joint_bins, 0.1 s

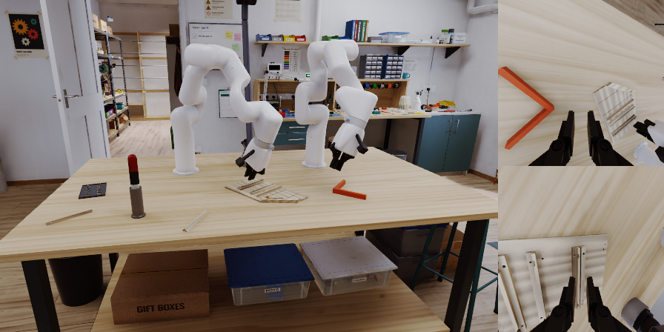R joints 62 20 -23 118 11 69 88, 355 -61 835, -36 -24 -90, -74 -51 43, 16. L joints -17 -3 18 138 35 45 -13, 483 251 900, 7 -39 -92, 16 -90 40, 18. Camera 1562 -283 1245, -94 17 -30, 17 98 0

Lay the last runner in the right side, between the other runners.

123 126 126 130 125 123 118 83 128 128 128 128 128 128 128 51
